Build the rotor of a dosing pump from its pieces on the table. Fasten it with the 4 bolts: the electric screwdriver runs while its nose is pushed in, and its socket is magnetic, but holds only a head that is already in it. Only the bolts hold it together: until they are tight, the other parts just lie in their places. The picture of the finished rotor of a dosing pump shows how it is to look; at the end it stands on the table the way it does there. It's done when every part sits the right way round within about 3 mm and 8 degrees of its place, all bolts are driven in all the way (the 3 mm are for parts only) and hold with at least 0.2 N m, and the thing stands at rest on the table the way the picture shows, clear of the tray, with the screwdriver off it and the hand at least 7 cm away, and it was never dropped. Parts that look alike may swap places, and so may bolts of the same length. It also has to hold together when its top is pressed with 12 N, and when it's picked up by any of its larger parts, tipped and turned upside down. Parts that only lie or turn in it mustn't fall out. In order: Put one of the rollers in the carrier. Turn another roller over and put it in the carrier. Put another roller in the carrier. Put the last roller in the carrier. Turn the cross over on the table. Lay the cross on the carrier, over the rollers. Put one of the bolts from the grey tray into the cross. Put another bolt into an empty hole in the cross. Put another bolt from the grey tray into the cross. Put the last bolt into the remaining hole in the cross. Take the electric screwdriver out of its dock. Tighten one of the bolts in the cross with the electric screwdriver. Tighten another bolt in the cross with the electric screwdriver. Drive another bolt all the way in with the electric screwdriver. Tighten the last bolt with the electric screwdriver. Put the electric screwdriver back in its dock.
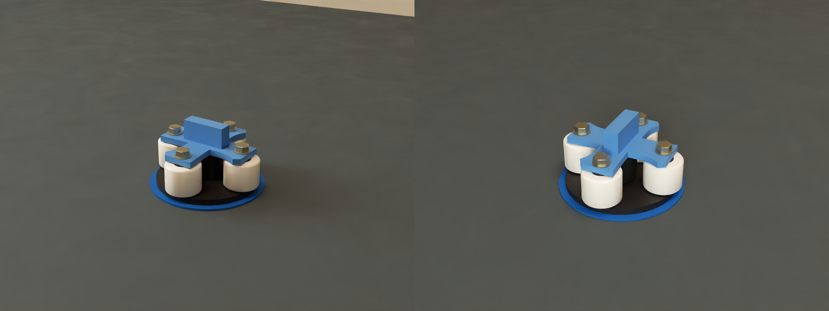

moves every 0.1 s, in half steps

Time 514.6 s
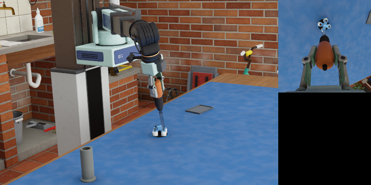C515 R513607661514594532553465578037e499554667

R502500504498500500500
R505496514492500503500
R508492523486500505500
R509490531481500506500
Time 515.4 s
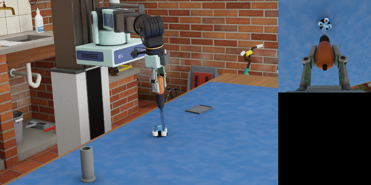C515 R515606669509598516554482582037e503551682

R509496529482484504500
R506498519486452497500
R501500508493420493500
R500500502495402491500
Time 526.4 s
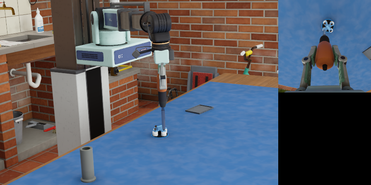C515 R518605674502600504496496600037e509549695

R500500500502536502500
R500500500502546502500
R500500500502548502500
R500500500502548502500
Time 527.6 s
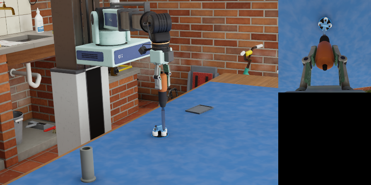C515 R518605673502600504568496573037e509549695

R500500500504548502500
R500500500504548502500
R500500500502548502500
R500500500502542500500
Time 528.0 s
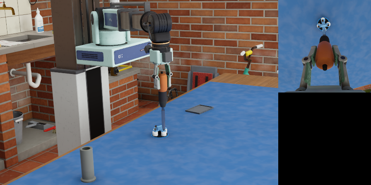C515 R518605673502600504586496551037e509549694

R500500500502518500500
R500500500502492498500
R502500500502472498500
R502500502500462498500
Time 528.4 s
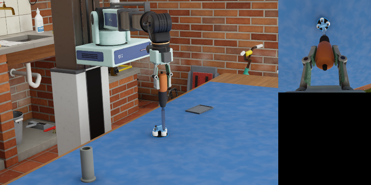C515 R518605673502600504587496549037e509549694

R502500502500460498500
R500500502500460498500
R500500500500460496500
R500500500500458496500
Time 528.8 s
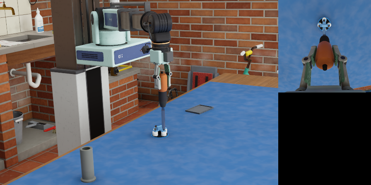C515 R518605673502600504574496568037e509549695

R500500500500458498500
R500500502500460498500
R500500502500472498500
hold
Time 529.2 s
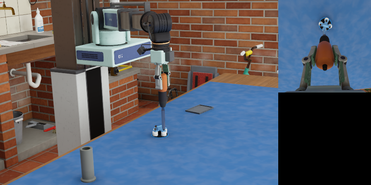C515 R518605674502600504556495582037e509549695

hold
hold
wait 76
R500498500
R500494500
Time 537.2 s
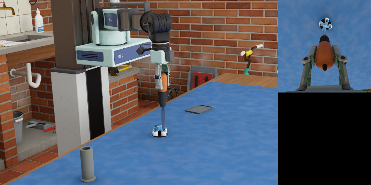C515 R518605674502600504555495584037e509549695

R500490500
R502486500500500500500
R510488501494500501500
R518492504492500501500
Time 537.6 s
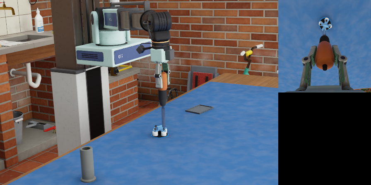C515 R519604674502600504555495584037e509548695

hold
R508498503496500502500
hold
hold
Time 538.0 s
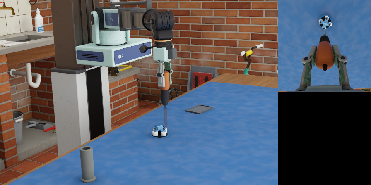C515 R520603674501600501555499584037e511548697

hold
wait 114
R501498492506500501500
R501504472518500502500
R501508448534500503500
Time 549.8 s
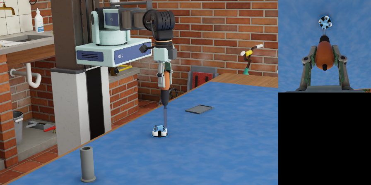C515 R521604673501600504555496584037e512548694

R500510430546500506500
R501510426548500506500
R501508440538500505500
R502508460526500502500
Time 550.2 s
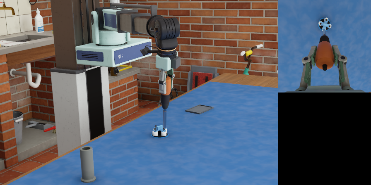C515 R521606661497596529555478580037e515552669

R500504480514500501500
hold
hold
hold
hold
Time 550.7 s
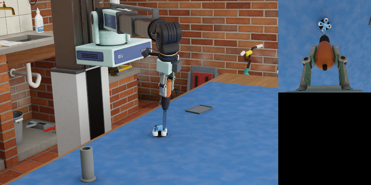C515 R521607659497594534556473579037e516553663

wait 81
R500500502
R498502502
R498504502
R500504502
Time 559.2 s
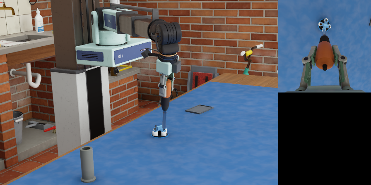C515 R521607659497594534556473579037e515554663

hold
R500500502
R500500502
R500498504
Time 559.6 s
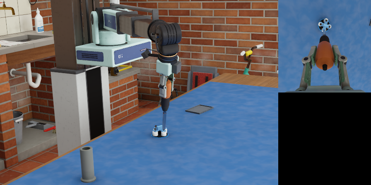C515 R521608660497594534556473579037e515554664

R500498504
R500498504
hold
R500500502
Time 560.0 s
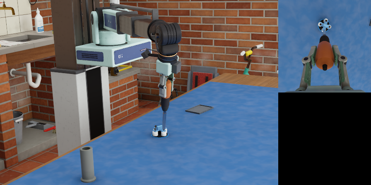C515 R521608660497594534556473579037e515554664

hold
R500498502502500500500
hold
hold
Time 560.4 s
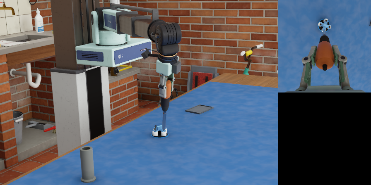C515 R521608660497594534555474579037e515555664

hold
hold
hold
hold
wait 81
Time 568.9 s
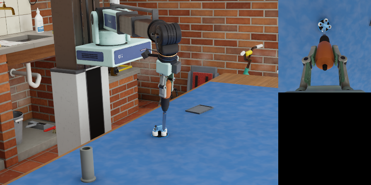C515 R521608660497594534555474579037e515554665

R501496508498500500500
R500494518492500499500
R500494526486500499500
R499494530484500499500
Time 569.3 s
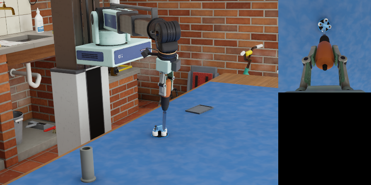C515 R521607663497596528555478580037e515553669

R499494532482500500500
R499494532482500500500
R500496526486478495500
R501498516493444489500
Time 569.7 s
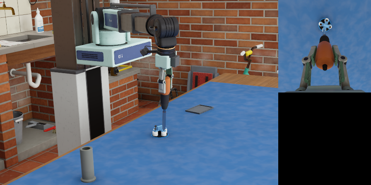C515 R520606668497598518550486585037e514551680

R499498508499414484500
R500498504504400482500
R500500502503428486500
R500500500502492498500
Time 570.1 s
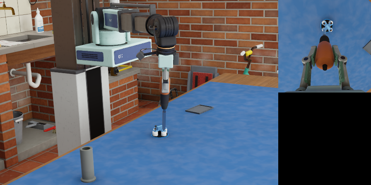C515 R520606668497598517504483598037e514551682

R500500500499554510500
R500500500499592516500
R500500500498606518500
R500500500498608518500
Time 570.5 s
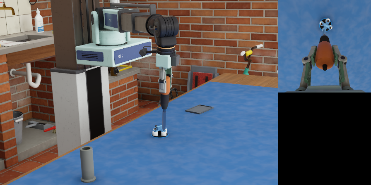C515 R520606668497599516551487585037e514551682

R500500500500608518500
R500500498500608518500
R500500500501566510500
R500502502502498500500
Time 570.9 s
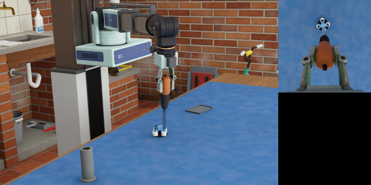C515 R521607667497599516587494548037e514551682

R502500502503440490500
R502500502505416484500
R500500502505424486500
R500500502505452490500
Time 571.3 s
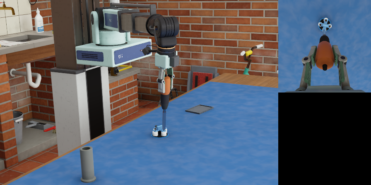C515 R521607668497599517559488580037e514551682

hold
hold
hold
hold
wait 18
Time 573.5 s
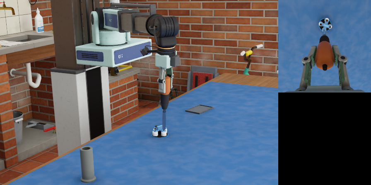C515 R521606668497599517555488583037e514551682

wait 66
R499498506500500500500
R499498510498500498500
R497496514494500497500
R497496514494500497500
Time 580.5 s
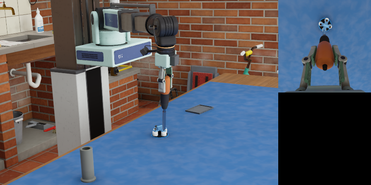C515 R520606669498599514555489583037e514551684

R497496514494502497500
R497496514494502497500
R497496514494500497500
R497496514494500497500
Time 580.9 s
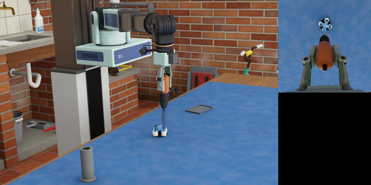C515 R520606671499600510555492583037e512550689

R497498514494500497500
R497498514494500497500
R497498514492500499500
R499498514492500499500
